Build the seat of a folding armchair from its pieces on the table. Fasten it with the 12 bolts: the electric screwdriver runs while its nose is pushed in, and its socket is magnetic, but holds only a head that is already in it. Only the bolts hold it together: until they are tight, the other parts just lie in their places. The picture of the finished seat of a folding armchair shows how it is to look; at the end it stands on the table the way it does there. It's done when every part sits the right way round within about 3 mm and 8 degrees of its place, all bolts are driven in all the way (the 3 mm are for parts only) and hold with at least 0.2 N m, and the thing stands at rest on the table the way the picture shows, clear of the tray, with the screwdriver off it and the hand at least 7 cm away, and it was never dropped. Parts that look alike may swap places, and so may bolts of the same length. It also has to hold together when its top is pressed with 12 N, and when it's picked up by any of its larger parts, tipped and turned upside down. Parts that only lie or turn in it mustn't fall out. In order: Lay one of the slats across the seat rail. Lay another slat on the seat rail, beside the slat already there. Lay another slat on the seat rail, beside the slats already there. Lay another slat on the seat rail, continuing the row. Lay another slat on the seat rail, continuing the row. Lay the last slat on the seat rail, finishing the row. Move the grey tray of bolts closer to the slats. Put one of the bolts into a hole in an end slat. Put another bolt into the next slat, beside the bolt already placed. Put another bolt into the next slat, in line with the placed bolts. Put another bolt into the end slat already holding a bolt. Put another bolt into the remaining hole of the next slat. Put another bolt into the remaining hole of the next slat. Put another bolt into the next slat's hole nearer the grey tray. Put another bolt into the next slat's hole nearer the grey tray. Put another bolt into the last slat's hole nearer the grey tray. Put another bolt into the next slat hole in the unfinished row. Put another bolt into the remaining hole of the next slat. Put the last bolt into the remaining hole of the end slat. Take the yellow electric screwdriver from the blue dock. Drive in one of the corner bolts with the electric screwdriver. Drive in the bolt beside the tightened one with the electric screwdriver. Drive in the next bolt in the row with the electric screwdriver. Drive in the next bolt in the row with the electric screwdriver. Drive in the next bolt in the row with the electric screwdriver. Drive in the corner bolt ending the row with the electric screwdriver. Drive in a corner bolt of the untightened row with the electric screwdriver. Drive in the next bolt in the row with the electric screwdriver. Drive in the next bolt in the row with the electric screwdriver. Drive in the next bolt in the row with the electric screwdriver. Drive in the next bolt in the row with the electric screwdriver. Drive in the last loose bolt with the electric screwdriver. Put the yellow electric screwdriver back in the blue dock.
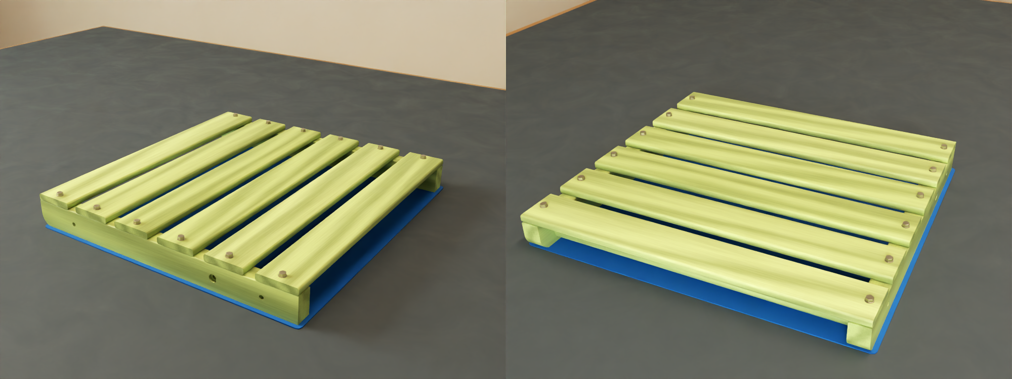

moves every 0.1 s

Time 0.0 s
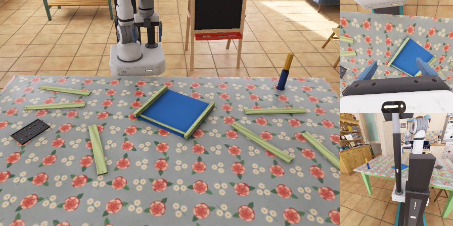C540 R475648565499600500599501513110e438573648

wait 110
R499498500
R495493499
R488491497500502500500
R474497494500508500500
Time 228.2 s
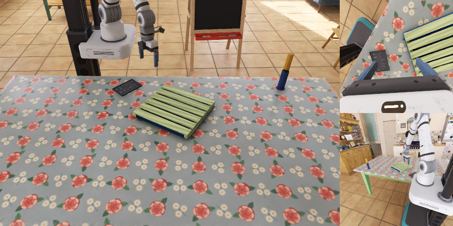C540 R476682574500600499567500426110e438554626

B552500500
B554500500
B555500500
B557500500
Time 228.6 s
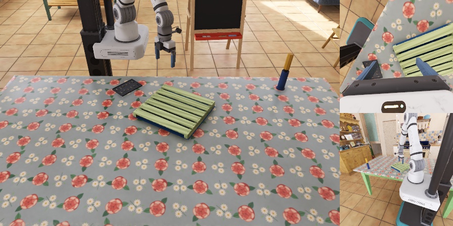C540 R498682573500600499567500426110e459554624

B559500500
B560500500
B560500500
B561500500
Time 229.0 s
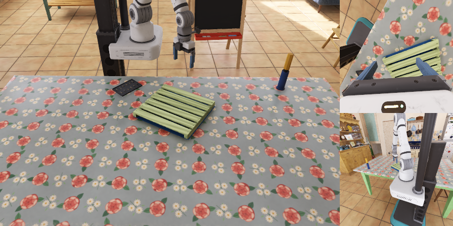C540 R522682571500600499567500426110e483554623

B561500500
B562500500
B562500500
B561500500
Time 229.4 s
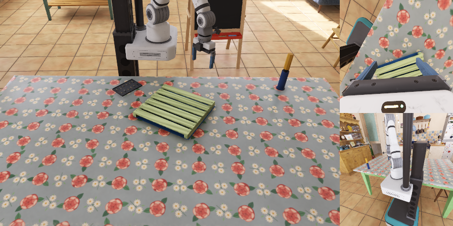C540 R547682570500600499567500426110e508554621

B560500500
B560500500
B559500500
B557500500
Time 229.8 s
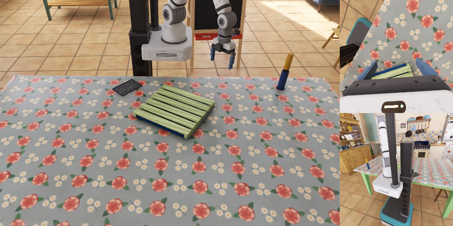C540 R568682568500600499567500426110e532554620

B556500500
B554500500
B552500500
B550500500
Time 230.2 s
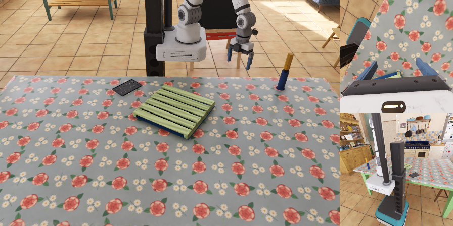C540 R593682567500600499567500426110e554554619

B548500500
B545500500
B542500499
B539500499
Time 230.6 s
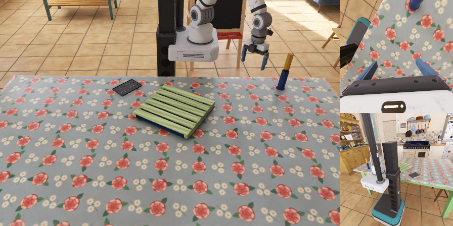C540 R611682566500600499567500426110e573554617

B537500499
B534500499
B530500499
B526500499
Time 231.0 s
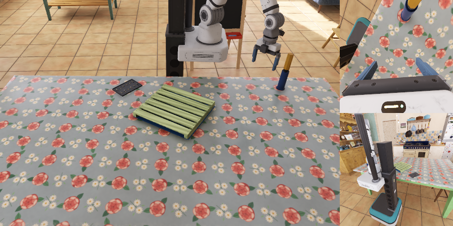C540 R624682565500600499567500426110e587554617

B523500499
B519500499
B515500499
B512500499
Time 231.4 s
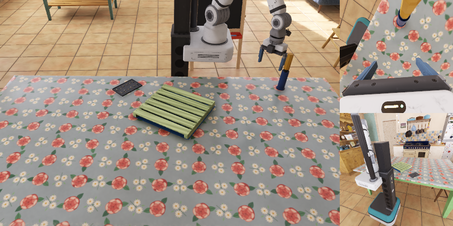C540 R631682564500600499567500426110e595554616

B508500499
hold
R498500499 B501500496
R495500497500501500500 B500500486
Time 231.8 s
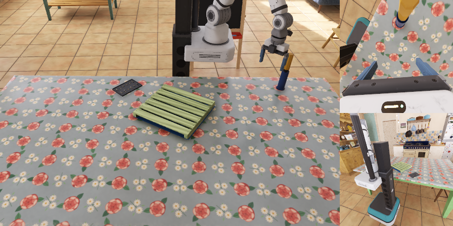C540 R632682564500600499567500425110e597554616

R491500492500503500500 B500500472
R485500488500505500500 B500500456
R479499485500506500500 B500500440
R476500483500507500500 B500499425
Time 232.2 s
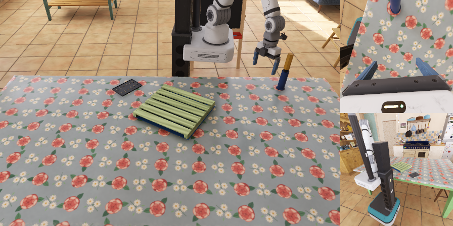C540 R618682554500600499554500416110e592554612

R474500484500508500500 B500499411
R474500487500507500500 B501498400
R476500490500506500500 B502497391
R481501491500505500500 B502498386
